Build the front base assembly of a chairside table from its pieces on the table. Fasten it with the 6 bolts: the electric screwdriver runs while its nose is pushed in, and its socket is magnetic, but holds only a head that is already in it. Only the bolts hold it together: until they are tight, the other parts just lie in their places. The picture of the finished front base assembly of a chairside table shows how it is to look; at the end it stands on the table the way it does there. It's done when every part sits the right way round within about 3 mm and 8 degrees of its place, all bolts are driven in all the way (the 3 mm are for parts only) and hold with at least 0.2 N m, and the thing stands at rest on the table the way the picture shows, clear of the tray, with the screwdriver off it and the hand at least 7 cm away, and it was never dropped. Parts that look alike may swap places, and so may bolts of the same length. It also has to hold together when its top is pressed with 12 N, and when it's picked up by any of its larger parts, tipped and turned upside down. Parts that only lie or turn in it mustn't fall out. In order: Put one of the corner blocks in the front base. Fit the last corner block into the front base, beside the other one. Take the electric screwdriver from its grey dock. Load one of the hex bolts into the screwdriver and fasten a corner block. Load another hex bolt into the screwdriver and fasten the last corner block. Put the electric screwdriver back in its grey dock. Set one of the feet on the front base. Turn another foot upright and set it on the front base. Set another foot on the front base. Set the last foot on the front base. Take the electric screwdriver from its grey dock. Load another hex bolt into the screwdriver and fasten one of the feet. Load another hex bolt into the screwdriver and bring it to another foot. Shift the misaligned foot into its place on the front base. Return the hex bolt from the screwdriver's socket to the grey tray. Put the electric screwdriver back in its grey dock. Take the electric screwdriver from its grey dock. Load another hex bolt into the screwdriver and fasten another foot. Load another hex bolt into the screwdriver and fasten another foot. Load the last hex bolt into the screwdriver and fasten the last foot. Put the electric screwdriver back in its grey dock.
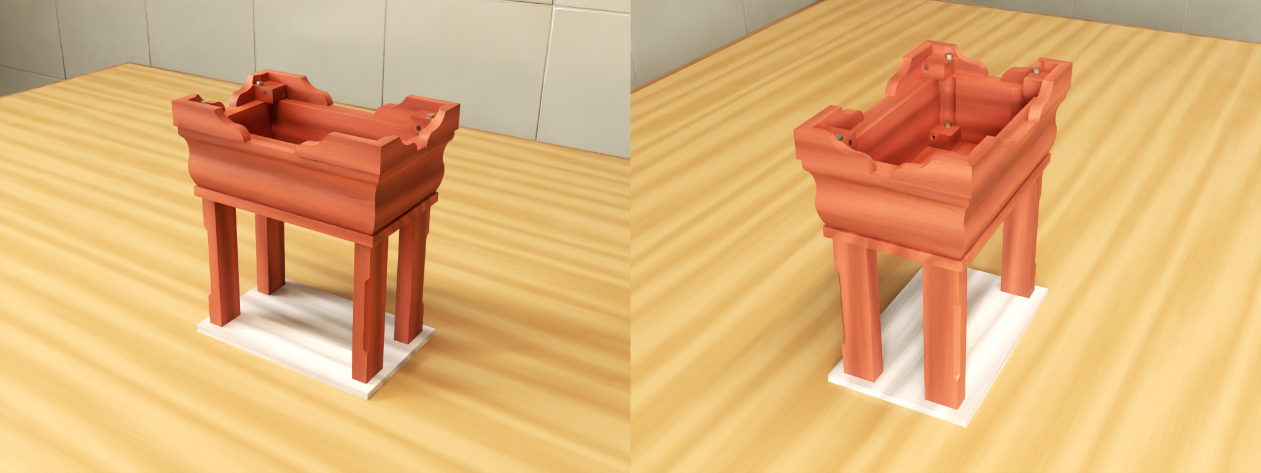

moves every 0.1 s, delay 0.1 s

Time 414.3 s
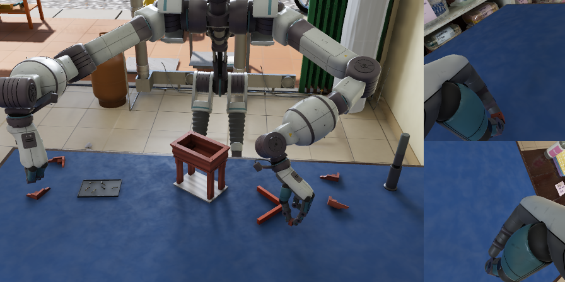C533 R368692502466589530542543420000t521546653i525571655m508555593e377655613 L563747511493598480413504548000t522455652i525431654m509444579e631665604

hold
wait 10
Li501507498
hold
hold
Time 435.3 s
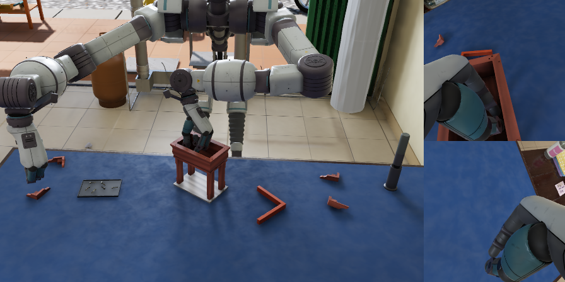C533 R368692502466589530542543420000t521546653i525571655m508555593e377655613 L479719568468593483415480548000t521454653i525430655m509446593e583652579

L494499504
L495499503501500502500
L497498501
L501499500500500500500
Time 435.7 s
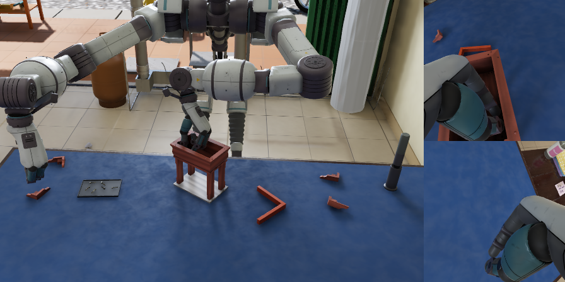C533 R368692502466589530542543420000t521546653i525571655m508555593e377655613 L476718570466593485415476547000t521454653i525430655m509446593e582653579

L504499498498500497500
L506499497497500495500e494491497
L506500496496500493500
L505503497497500493500
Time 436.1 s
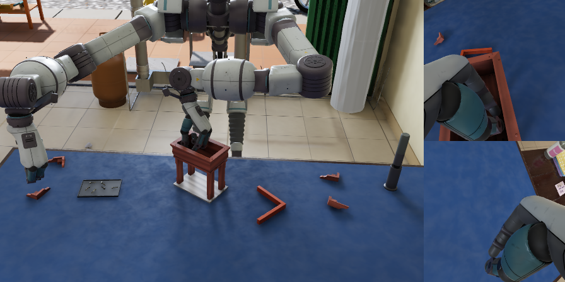C533 R368692502466589530542543420000t521546653i525571655m508555593e377656613 L478718569470594483414481548000t521454653i525430655m509446593e581651579

L503504498497500494500
L501505499498500496500
hold
L500501500499500499500
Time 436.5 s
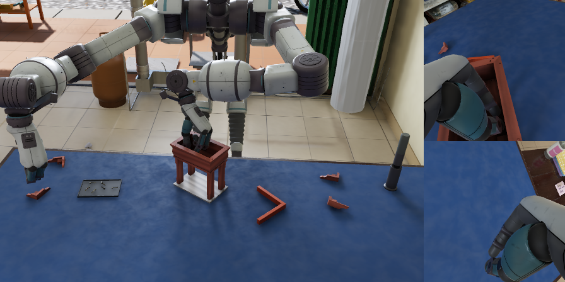C533 R368692502466589530542543420000t521546653i525571655m508555593e377655613 L480720568476595479413489549000t521454653i525430655m509446593e578650578

hold
hold
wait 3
L499500501
L499501501
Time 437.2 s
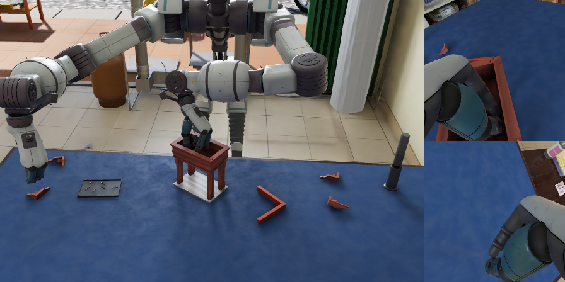C533 R368692502466589530542543420000t521546653i525571655m508555593e377655613 L480720568477595478413490549000t521454653i525430655m509446593e577650578

L498501502
L497500502
L496500502
L496500501
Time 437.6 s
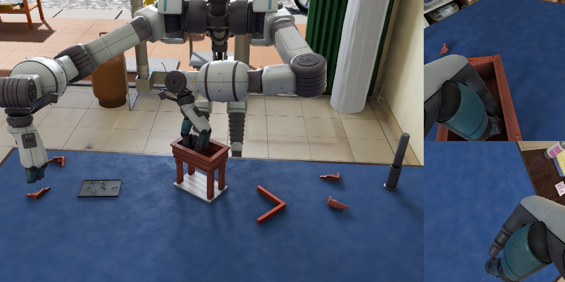C533 R368692502466589530542543420000t521546653i525571655m508555593e377655613 L479720569477595478413490549000t521454653i525430655m509446593e576651578

hold
L498500500
L498500501
hold
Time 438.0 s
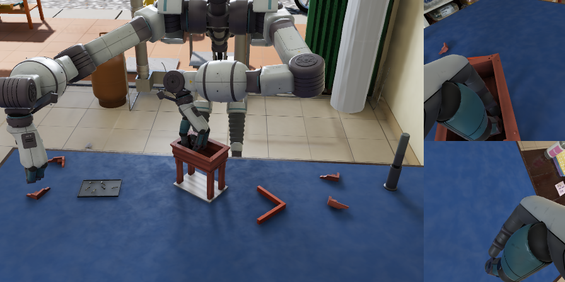C533 R368692502466589530542543420000t521546653i525571655m508555593e377655613 L478720569477595478413490549000t521454653i525430655m509446593e575651578

L498500501
hold
L498501501
L498501501
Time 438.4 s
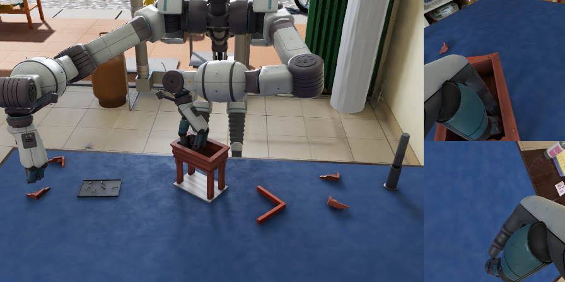C533 R368692502466589530542543420000t521546653i525571655m508555593e377655613 L477720569477595478413490549000t521454653i525430655m509446593e574651578

hold
L501500500
L501500499t499503501
hold
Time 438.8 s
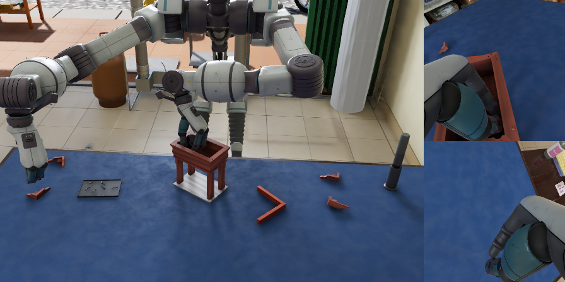C533 R368692502466589530542543420000t521546653i525571655m508555593e377655613 L477720569477595478413490549000t522453653i525430655m509446593e574651578

hold
Lt500503500
hold
hold
hold
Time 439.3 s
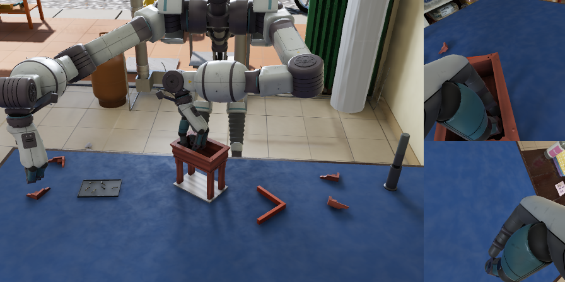C533 R368692502466589530542543420000t521546653i525571655m508555593e377655613 L477720569477595478413490549000t521454653i525430655m509446593e574651578

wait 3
L503496501501500501500
L508490501501500502500
L512484502501500503500t500501501
L513481504502500504500t500499500
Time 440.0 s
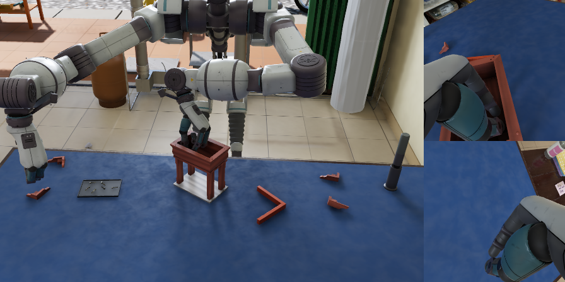C533 R368692502466589530542543420000t521546653i525571655m508555593e377655613 L479717570475595479413487549000t521456653i525430655m509446593e579650578

L511481505502500503500t500498500
L509483504502500502500e514491503
L505489503501500501500
hold
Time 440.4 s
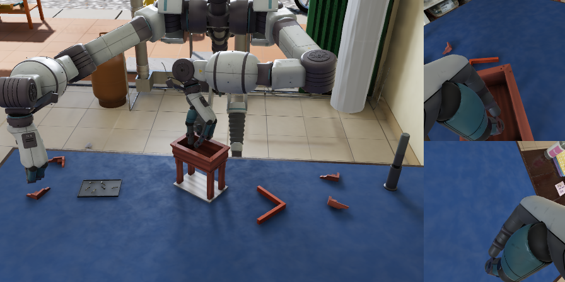C533 R368691502466589530542543420000t521546653i525571655m508555593e377655613 L483709571471594481414483548000t521454653i525430655m509446593e585647579

hold
hold
hold
L501500500
hold
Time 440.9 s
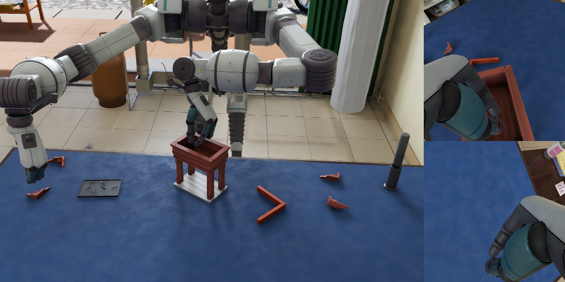C533 R368692502466589530542543420000t521546653i525571655m508555593e377655613 L483710572471594482414483548000t521454653i525430655m509446593e585647579

hold
hold
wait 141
L500496500e500490499
L500490500e499476499
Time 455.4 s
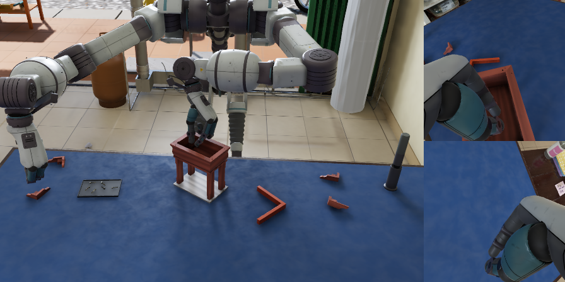C533 R368692502466589530542543420000t521546653i525571655m508555593e377655613 L483710572471594482414483548000t521454653i525430655m509446593e585646579

L500485500e499473499
L500485500
L500491500
hold
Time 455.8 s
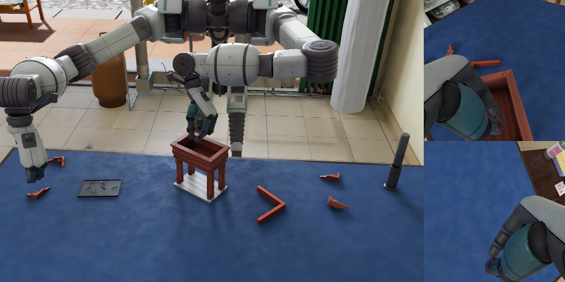C533 R368692503466589531542543420000t521546653i525571655m508555593e377655613 L483704572471594482414483548000t521454653i525430655m509446593e585638579

hold
hold
hold
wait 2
Lt500504501i499493501m500500502
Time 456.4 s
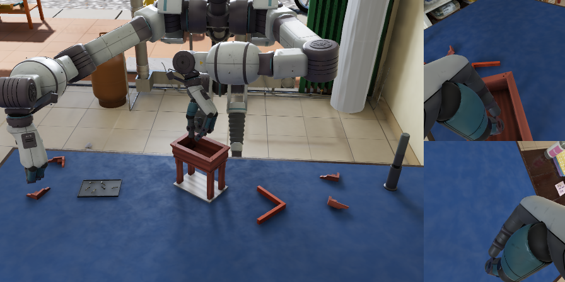C533 R368692502466589530542543420000t521546653i525571655m508555593e377655613 L483704571471594482414483548000t521454653i525430655m509446593e585638579

Lt499520503i499476503m499500518
Lt500538503i502465503m497478546
Lt501547499i504453498m497438556
Li506467497m498433540
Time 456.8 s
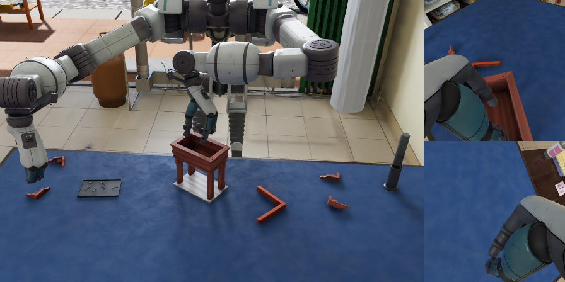C533 R368692502466589530542543420000t521546653i525571655m508555593e377655613 L483704571471594482414483548061t521489657i526392658m506424641e585638579

Lt500524495i504479496m500454514
Li502491498m501481500
Lm500489499
hold
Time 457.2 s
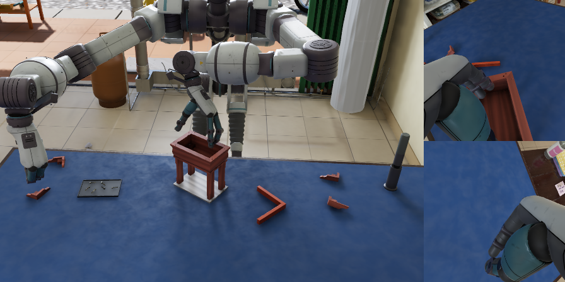C533 R368692502466589530542543420000t521546653i525571655m508555593e377655613 L483704571471594482414483548119t521513652i530371654m506375655e585638579

hold
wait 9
L501499500
L509492500503504499500e511486503
L519485500505509497500e523466508
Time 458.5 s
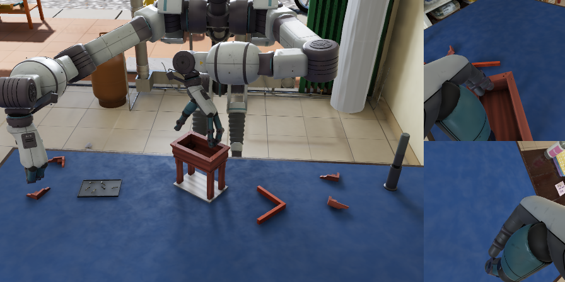C533 R368692502466589530542543420000t521546653i525571655m508555593e377656613 L484704571471594482414483548119t521513652i530371654m506370655e586637579

L533485500508516495500e540464515
L544489499511521494500
L551497500514525492500
L551498498514527492500e557493527
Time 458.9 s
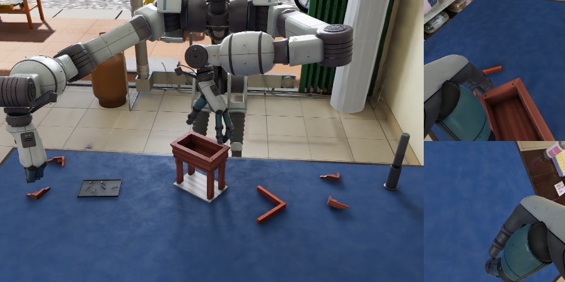C533 R368692503467589530542543420000t521546653i525571655m508555593e377655613 L498699572477597500427482566119t521513652i530371654m506370655e606627587

Re499502499 L548499497513529492500
L545500497513529493500e547496527
Re499505499 L542502500513530493500
L539497498512530493500
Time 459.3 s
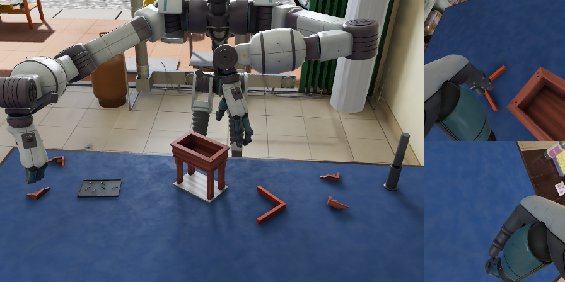C533 R368693503466589531542543420000t521546653i525571655m508555593e376657613 L518700572494596526455474586119t521513652i530371654m506370655e625625597

L537496499510530493500
L537504503511530492500
L535500500509531493500
L534500499509531493500
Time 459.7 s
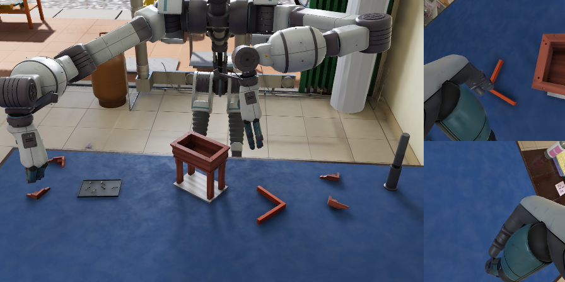C533 R368692503466589530542543420000t521546653i525571655m508555593e377655613 L534699573518591538491463593119t521513652i530371654m506370655e636624606

L534501501509531492500
L533501502508531492500e515498514
L532501503507531492500
L532501503507531491500
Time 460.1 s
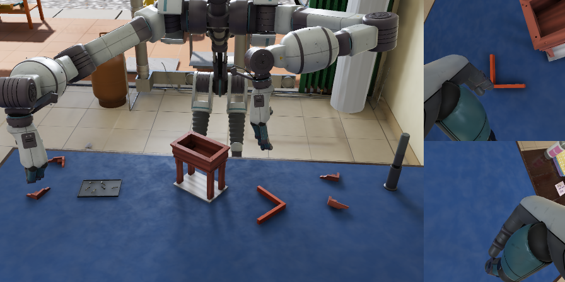C533 R368692502466589530542543420000t521546653i525571655m508555593e377656613 L549699573543583534526452584119t521513652i530371654m506370655e642625612

L531502503507531490500
L530503504506531489500e510498512
L530503504506531489500
L529501504506530488500
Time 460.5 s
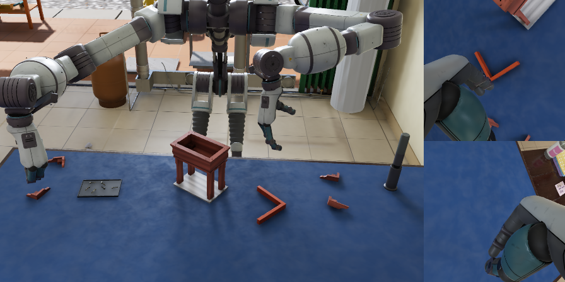C533 R368692502466589530542543420000t521546653i525571655m508555593e377656613 L563699574566573517551440561119t521513652i530371654m506370655e647625617

L530501504506530487500
L531501505505530486500e511498514
L531502505505529486500
L531502505505528485500
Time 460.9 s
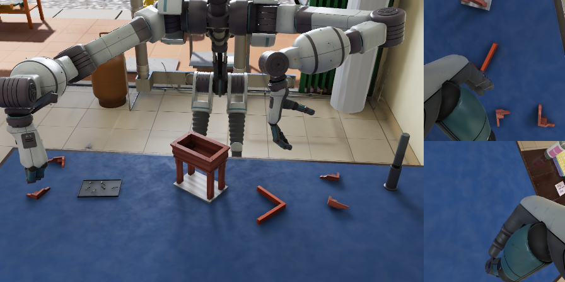C533 R368692502466589530542543420000t521546653i525571655m508555593e377655613 L576699574580559490559426532119t521513652i530371654m506370655e652625623

L531504506506528483500
L531503506506527482500
L532503506505526481500
L533503505505526480500
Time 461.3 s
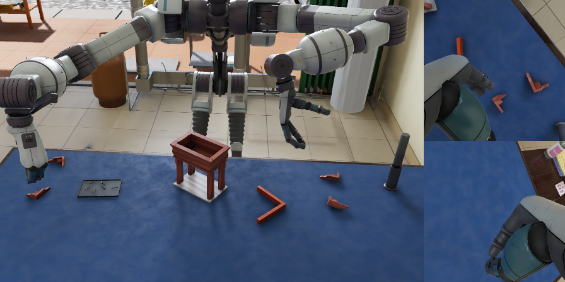C533 R368692502466589530542543420000t521546653i525571655m508555593e377655613 L589699575583541462546412504119t521513652i530371654m506370655e658627630

L533503505506525479500
L533503505507524478500
L533503504507523477500
L534502505507522476500
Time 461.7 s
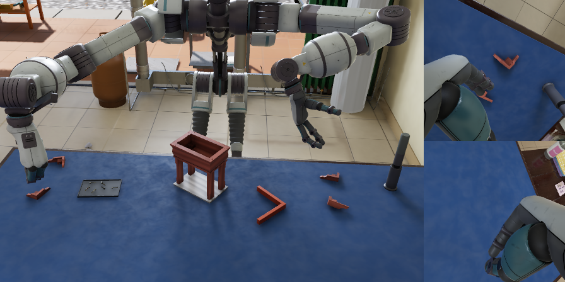C533 R368692502466589530542543420000t521546653i525571655m508555593e377655613 L602700576574523436517403485119t521513652i530371654m506370655e664631640

L535502505507520475500e517518533
L536502506507519474500
L537502505508518473500e517526542
Re500500500 L538501503508517472500
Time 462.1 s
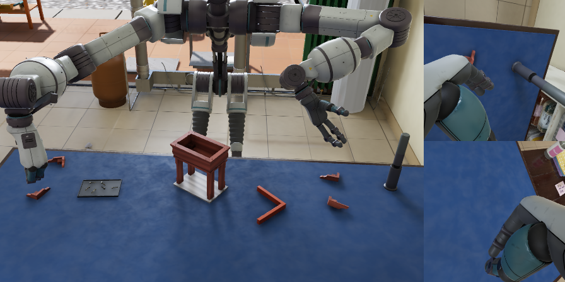C533 R368692502466589530542543420000t521546653i525571655m508555593e377656613 L616700576557507418476406476119t521513652i530371654m506370655e671638655

L539502503508515472500e513521546
Re501495501 L539499502508513471500
L541504505510511471500
L542499502509510470500
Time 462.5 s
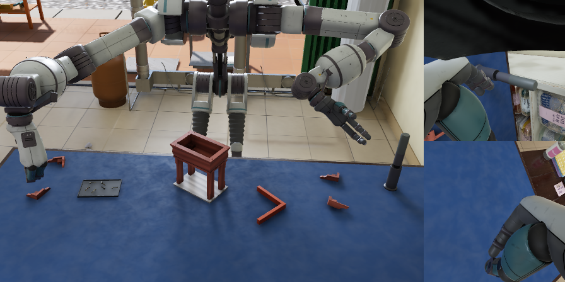C533 R368692503466589531542543420000t521546653i525571655m508555593e377655613 L631700577540498408437427474119t521513652i530371654m506370655e676644674

L546504504510509469500e506508545
L547502503510507469500
L546506503510505470500
L544513503509503472500
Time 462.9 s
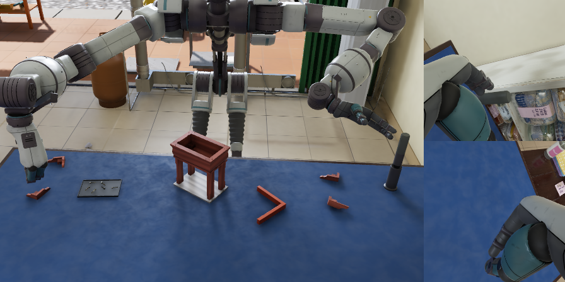C533 R368691502466589530542543420000t521546653i525571655m508555593e377655613 L648700577528498404410464475119t521513652i530371654m506370655e678646690

L535519499508502476500
L524525496506501481500
L514524492504500488500
L508519489502499494500
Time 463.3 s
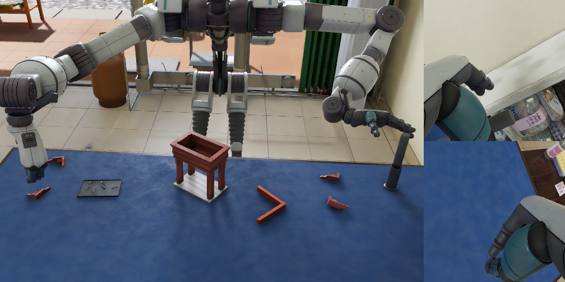C533 R368692503466589530542543420000t521546653i525571655m508555593e377655613 L661709577524500403403497476119t521513652i530371654m506370655e678646687

L503509491
hold
hold
hold
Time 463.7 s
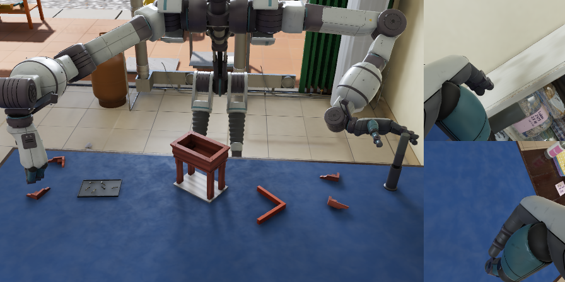C533 R368692502466589530542543420000t521546653i525571655m508555593e377655613 L662712574525500403403500475119t521513652i530371654m506370655e677646682

hold
hold
hold
hold
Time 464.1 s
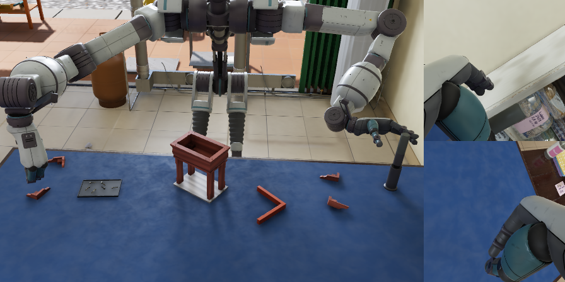C533 R368692502466589530542543420000t521546653i525571655m508555593e377655613 L662712574525500403403500475119t521513652i530371654m506370655e677646682

hold
hold
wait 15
L502500495
L505501485
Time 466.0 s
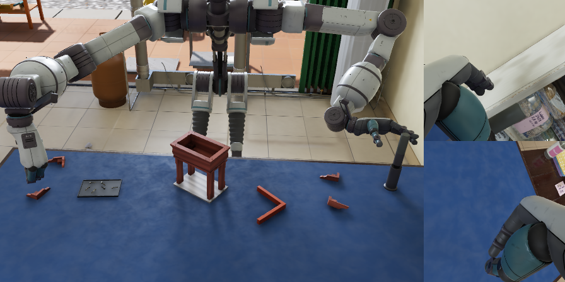C533 R368692502466589530542543420000t521546653i525571655m508555593e377655613 L662712574525500403403500475119t521513652i530371654m506370655e677646682

L508501475
L509501470
L509500469e497503483
L508500469
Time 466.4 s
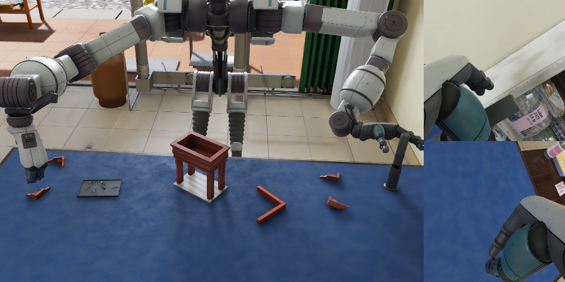C533 R368692502466589530542543420000t521546653i525571655m508555593e377655613 L666713562525499403403500475119t521513652i530371654m506370655e676646674

L509500471
L507498472
L506500477e497503487
L504500482
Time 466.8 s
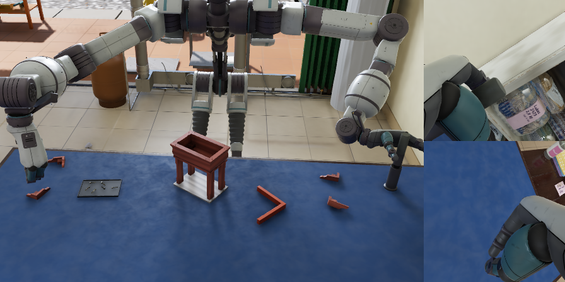C533 R368692502466589530542543420000t521546653i525571655m508555593e377655613 L669712551525499403403500475119t521513652i530371654m506370655e675647667

L504501489
L502499494
hold
hold
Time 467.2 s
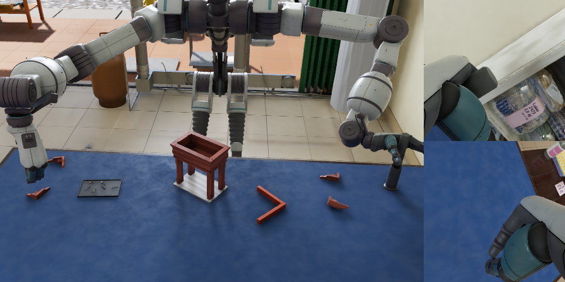C533 R368692502466589530542543420000t521546653i525571655m508555593e377656613 L670713548525500403403500475119t521513652i530371654m506370655e674648665

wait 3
Lt501497501i500507502m500501500
Lt509476505i501545499m501525498
Lt517440498i500575472m501565476
Lt521429486i500567434m502575443
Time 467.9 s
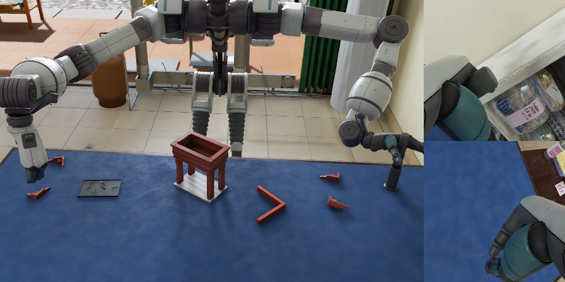C533 R368692502466589530542543420000t521546653i525571655m508555593e377656613 L670713548525500403403500475085t526500655i530403657m506386654e674648666

Lt516435472i499528433m502549432
Lt507464478i500501459m501515452
Lt503480485i500498485m500502484
Lt502491492i500501494m500500496
